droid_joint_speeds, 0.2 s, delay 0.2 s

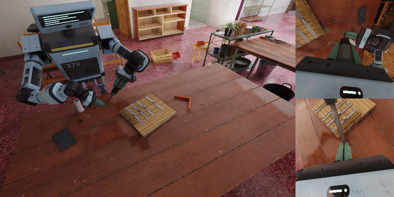R joints 87 18 -65 96 -112 63 -8, 528 75 136, 17 66 -73, 97 -26 0, 2. L joints 92 31 -33 80 95 -110 31, 556 188 268, -15 -59 -79, -20 -77 61, 34. Torso joints 401. Base. Camera 1260 88 766, -70 29 -66, 40 91 -3

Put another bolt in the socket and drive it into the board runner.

[0.00, 0.00, 0.00, 0.00, 0.00, 0.00, 0.00, 1.00, 0.00, 0.00, 0.00, 0.00, 0.00, 0.00, 0.00, 1.00, 0.000, 0.000, 0.000, 0.00]
